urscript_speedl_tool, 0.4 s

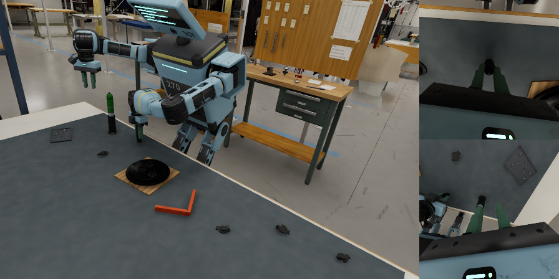R -549 422 1257, 0 100 0, -99 0 13, 29. L -309 655 1220, 1 100 0, 67 -1 -74, 21. Base. Camera 1466, 4 47 88, 100 -10 0

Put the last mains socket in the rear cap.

speedl(in_tool([0.000, 0.000, 0.000, 0.00, 0.00, 0.00]), a=5) # right
rq_move(188) # right
speedl(in_tool([0.004, 0.001, -0.106, 0.00, 0.00, 0.00]), a=5) # left
rq_move(255) # left
set_base([0.000, 0.000, 0.000])
